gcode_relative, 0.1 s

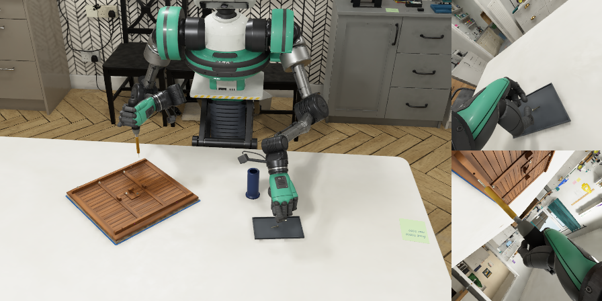R 370 -350 205, -1 -100 -1, 97 -1 -24, 0, tips 37 65 102, 20 38 69, 5 36 70, -9 29 68, -21 28 68. L 660 204 38, 5 1 -100, -96 -26 -5, 2, tips 18 -34 106, 18 -60 108, 6 -43 74, -10 -40 66, -21 -39 59. Base. Camera 1855 156 1027, -84 -7 -53, -9 100 0

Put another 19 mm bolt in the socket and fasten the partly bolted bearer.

T1 G91 G1 X0.7 Y-0.4 Z-1.2
T2 G91 G1 X0.0 Y0.0 Z0.0 A0.0 B0.0 C0.0 S2.3
